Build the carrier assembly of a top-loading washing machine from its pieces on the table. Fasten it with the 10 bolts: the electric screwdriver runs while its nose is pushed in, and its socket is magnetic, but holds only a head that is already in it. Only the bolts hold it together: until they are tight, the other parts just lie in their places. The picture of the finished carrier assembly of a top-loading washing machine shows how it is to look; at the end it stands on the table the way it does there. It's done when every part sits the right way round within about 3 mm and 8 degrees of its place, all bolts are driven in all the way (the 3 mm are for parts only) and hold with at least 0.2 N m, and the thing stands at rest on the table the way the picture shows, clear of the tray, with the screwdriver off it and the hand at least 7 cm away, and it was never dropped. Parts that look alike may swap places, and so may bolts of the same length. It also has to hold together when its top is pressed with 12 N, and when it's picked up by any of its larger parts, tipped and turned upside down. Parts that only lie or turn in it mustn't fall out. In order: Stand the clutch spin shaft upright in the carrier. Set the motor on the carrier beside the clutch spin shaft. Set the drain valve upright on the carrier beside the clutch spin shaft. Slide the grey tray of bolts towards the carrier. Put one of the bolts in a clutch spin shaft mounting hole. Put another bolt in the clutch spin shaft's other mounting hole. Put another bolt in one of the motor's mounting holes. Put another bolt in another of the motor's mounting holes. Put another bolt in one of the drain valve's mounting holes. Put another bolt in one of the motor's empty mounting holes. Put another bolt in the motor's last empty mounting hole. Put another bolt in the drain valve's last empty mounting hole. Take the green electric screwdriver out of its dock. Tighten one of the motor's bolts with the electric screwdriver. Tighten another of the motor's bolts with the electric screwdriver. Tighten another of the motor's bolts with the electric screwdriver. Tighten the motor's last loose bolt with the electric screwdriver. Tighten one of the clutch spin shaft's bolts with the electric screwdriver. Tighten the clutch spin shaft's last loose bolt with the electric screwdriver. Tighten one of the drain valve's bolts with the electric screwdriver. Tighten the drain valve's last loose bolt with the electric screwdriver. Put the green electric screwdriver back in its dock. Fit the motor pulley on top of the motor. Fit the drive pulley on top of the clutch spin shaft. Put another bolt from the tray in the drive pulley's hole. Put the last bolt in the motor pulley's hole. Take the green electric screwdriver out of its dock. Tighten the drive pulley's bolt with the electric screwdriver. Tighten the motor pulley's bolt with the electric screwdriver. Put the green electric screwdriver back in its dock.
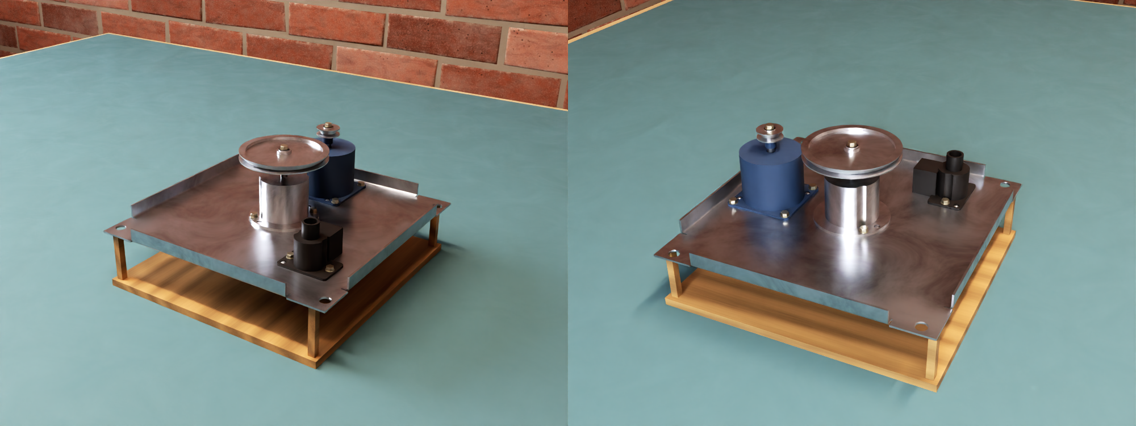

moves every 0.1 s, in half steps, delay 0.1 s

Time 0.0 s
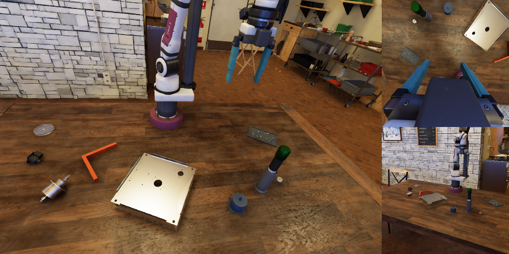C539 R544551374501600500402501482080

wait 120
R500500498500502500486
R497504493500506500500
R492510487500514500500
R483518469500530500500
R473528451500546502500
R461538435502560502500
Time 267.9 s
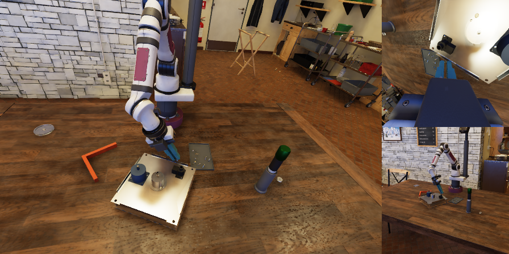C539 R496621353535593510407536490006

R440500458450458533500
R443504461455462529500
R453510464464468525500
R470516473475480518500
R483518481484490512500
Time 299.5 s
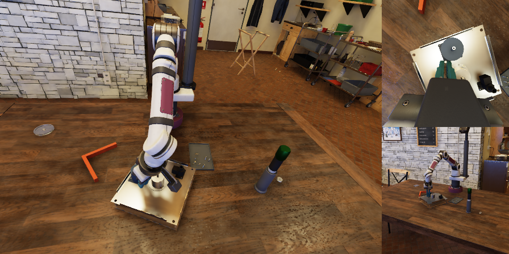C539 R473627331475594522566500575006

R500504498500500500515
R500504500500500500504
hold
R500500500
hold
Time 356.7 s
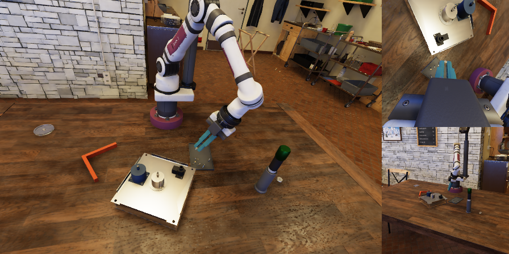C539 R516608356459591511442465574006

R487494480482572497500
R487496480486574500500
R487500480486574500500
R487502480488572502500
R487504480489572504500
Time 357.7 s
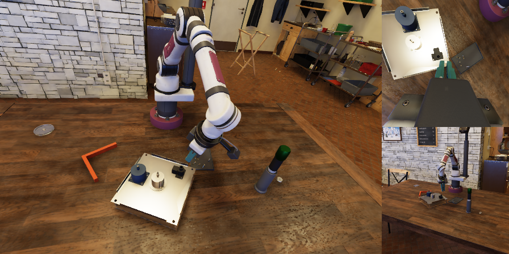C539 R508610345485593534566485573006

R483520479498572512500
R483524479502572514500
R483526479504572515500
R483530481504568513500
R486534486504562513500
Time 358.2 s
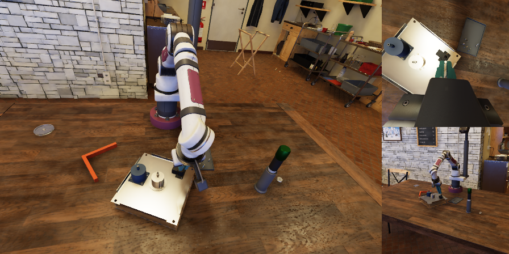C539 R503617340499591542599494516006

R489536494504548511500
R494536501503530507500
R495528503501516504500
R499516504
hold
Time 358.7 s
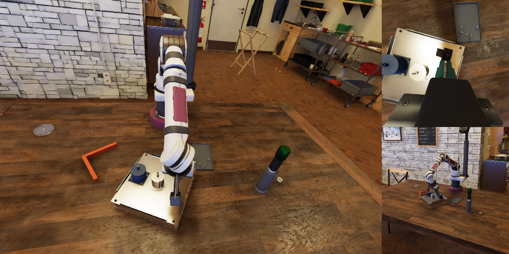C539 R502624340505589544599500489006

R500502500
hold
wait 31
R502502502
R501504504
R501506504
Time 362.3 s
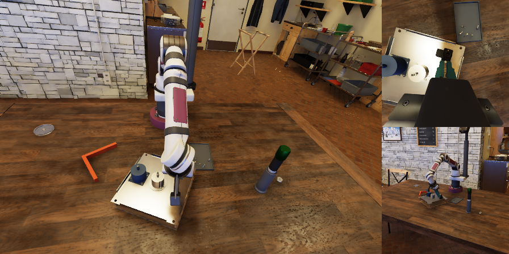C539 R502625340505590544599500489006

R500506502500502500500
R500504500
R500504500
R500506500
R498506500
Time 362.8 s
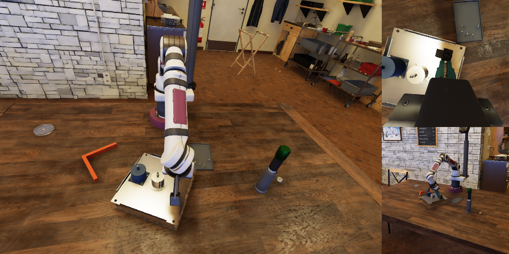C539 R502626340505590544599500488006

hold
hold
hold
hold
hold
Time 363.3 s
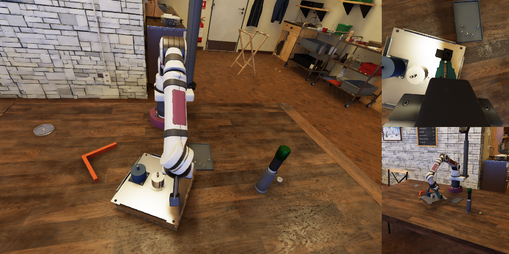C539 R502626340506589544599499488006

hold
hold
hold
hold
hold
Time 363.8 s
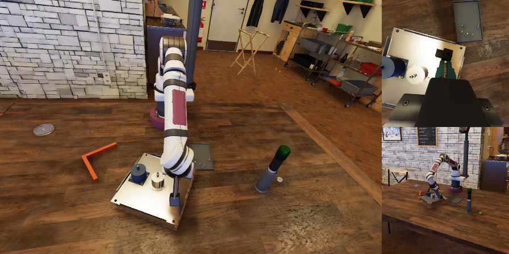C539 R502626340506589544599499488006

R500504498
R502504498
hold
R502504500
R500504502
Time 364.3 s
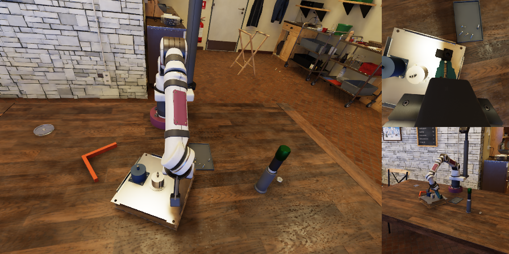C539 R502626340505589545599500489006

hold
R498504500
hold
R496504499
R496504497
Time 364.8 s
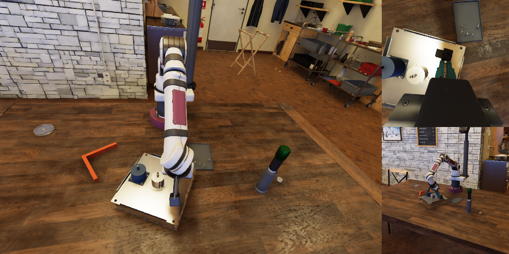C539 R502626340506589544599499488006

R500500498
hold
R502500500
hold
hold
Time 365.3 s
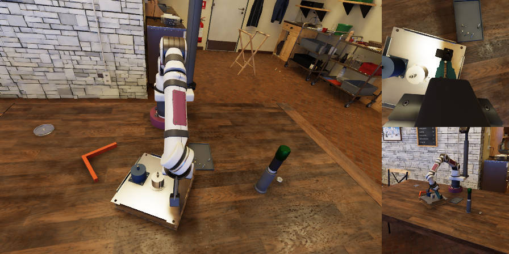C539 R502627340505590544599500488006

hold
hold
hold
hold
hold
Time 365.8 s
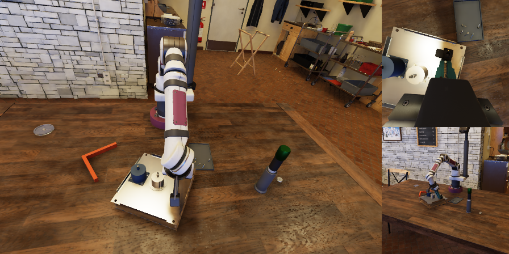C539 R502627340505590544599500488006

hold
hold
hold
R500502500
R500504500
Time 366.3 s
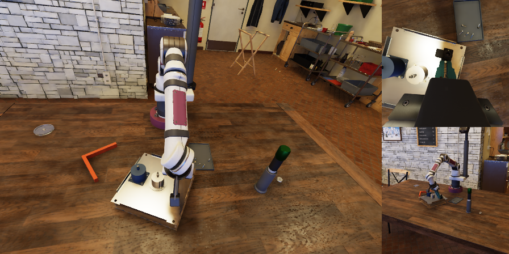C539 R502627340505590544599500488006

R500506500
R500504500500500500514
R500502500500500500504
hold
hold
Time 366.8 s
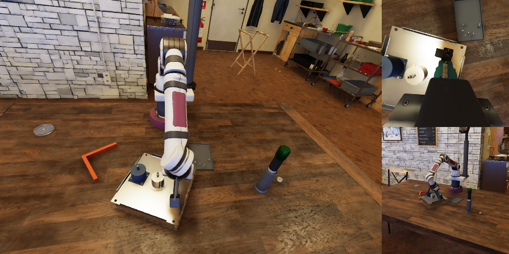C539 R502628340505590544599500488010

hold
hold
hold
hold
hold
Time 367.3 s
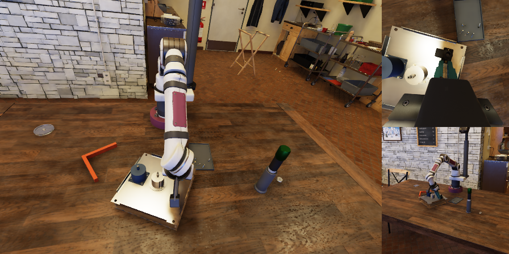C539 R502628340505590544599500488010

hold
hold
hold
hold
hold
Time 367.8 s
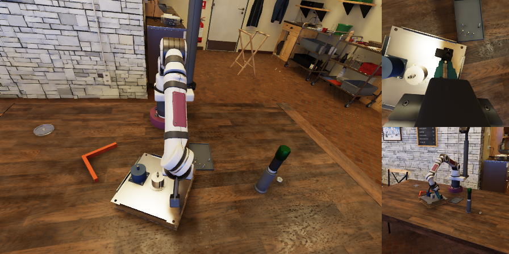C539 R502628340505590544599500488010

hold
hold
hold
hold
hold
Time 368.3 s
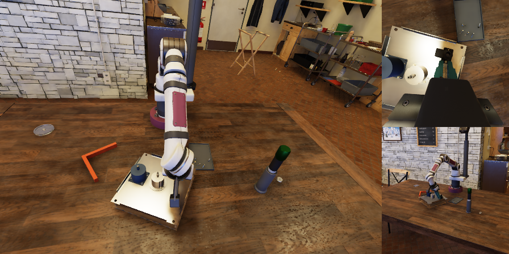C539 R502628340505590544599500488010

hold
hold
hold
hold
hold
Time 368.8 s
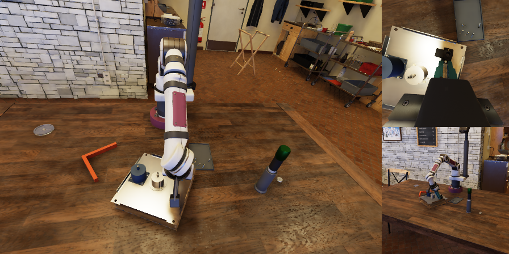C539 R502628340505590544599500488010

hold
hold
hold
hold
hold
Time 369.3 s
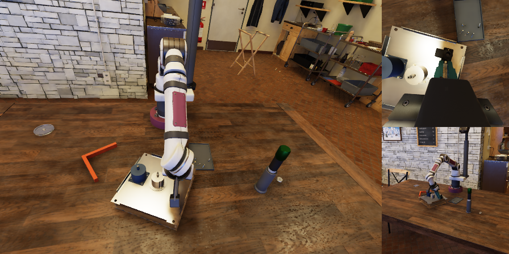C539 R502628340505590544599500488010

R500500498
R499496496
R499488494501496496500
R501476492499492492500
R507460497499484480500
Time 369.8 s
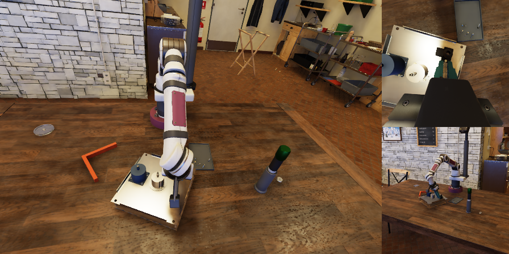C539 R502625339507589544600497491010

R511448508499474467505
R515444521495466457500
R519446531492460448500
R519454537487460443497
R521462538481460442500
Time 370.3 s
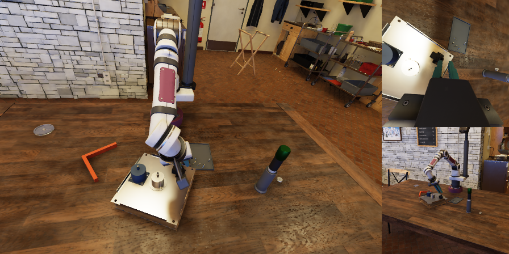C539 R506612345528586543588459523015

R519472537474462443500
R518480539470464445500
R520490542463466450500
R520498542457468453500
R518506543450470460500
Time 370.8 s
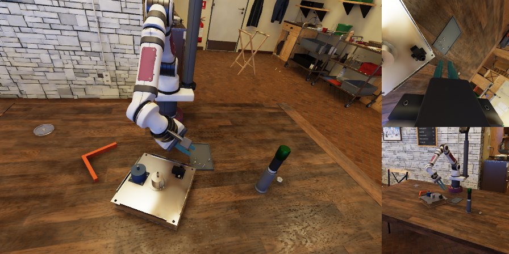C539 R511608355556578530549441564012

R515516545444472469500
R511528544443474479500
R507540544443476487500
R504554541448476498500
R502566541454478507500
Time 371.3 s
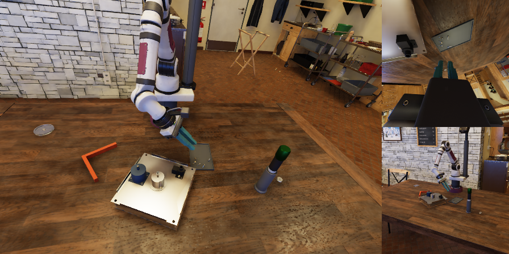C539 R514615365565576506524473593012

R496568538464480513500
R493562531473484516500
R495546521484488514500
R496526514493492509500
R497512506
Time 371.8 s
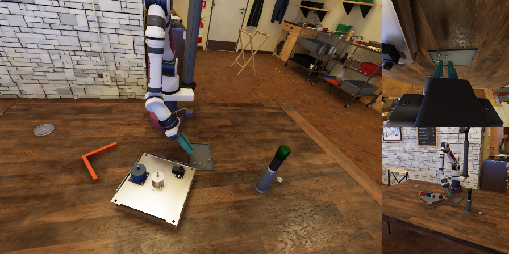C539 R513630373556582494510500599012

R500504502
hold
hold
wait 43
R504504499500500500503
R512510498500502500500
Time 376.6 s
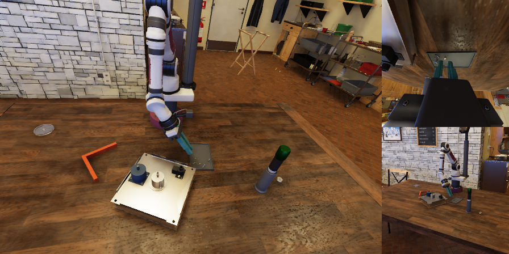C539 R513631373556583494510500600012

R523516497500506500500
R533524497500508500495
R531526497500508500500
R523524497500506500500
R512520498
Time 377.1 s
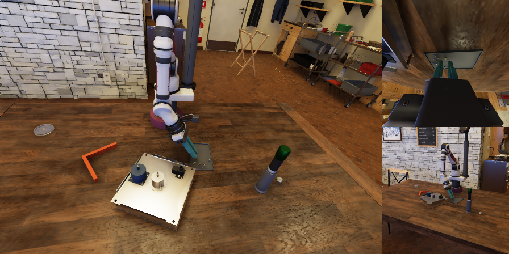C539 R519637373555583492515500599009

R504516499498502500500
R502510500
hold
hold
hold
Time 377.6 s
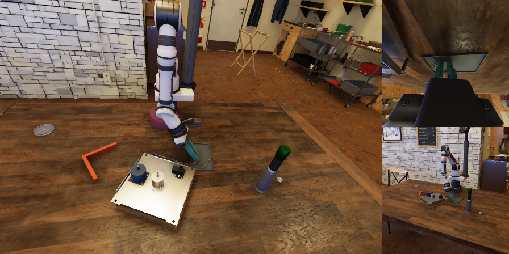C539 R521640373555583491516500599009

R500500500500500500491
hold
hold
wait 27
R500496500
R500492500
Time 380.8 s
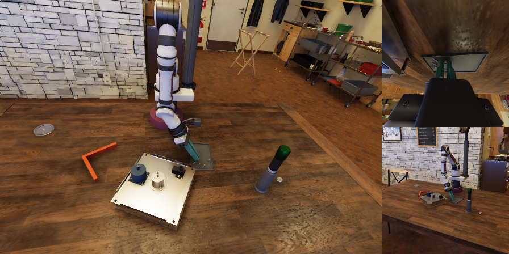C539 R521639373555583491516500599006

R502484502502498498500
R503476505507494497500
R507474509511488496500
R506474515515482496500
R501474518518478499500
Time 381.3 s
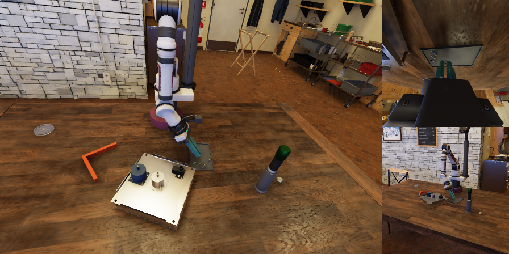C539 R522634374557582501508493599006

R496476524524476502500
R488480528527472506500
R479480529528470512500
R465482527527466522500
R454484525528464531500
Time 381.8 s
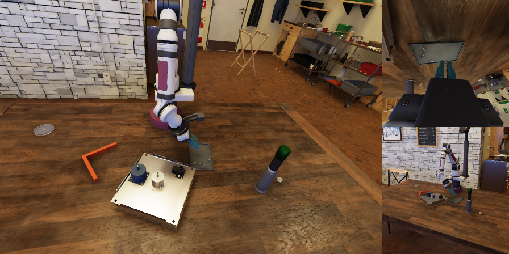C539 R518628381545583533485470594006

R437486517524462540500
R424486506516460551500
R416488491507460560500
R411488474496462564500
R414488456484464562500
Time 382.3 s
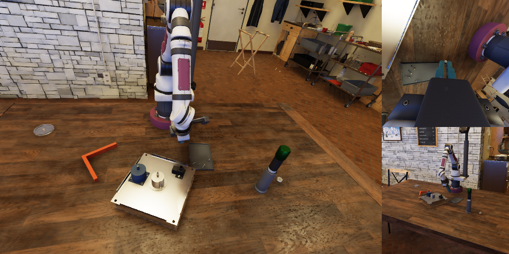C539 R500624382497586551474450583006

R418488439472464560500
R429488422461466557500
R441490412452466551500
R456494406445466542500
R470496404441466531500
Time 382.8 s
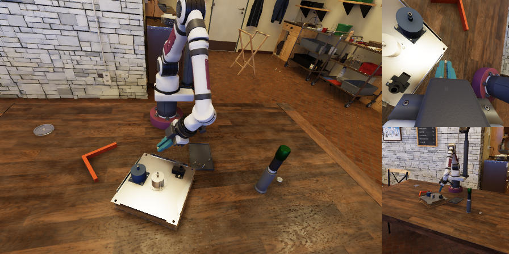C539 R480621360440580508471468590006

R483502414444468520500
R495508428452470511500
R502518450467478505500
R505524470480486501500
R500522486490492498500
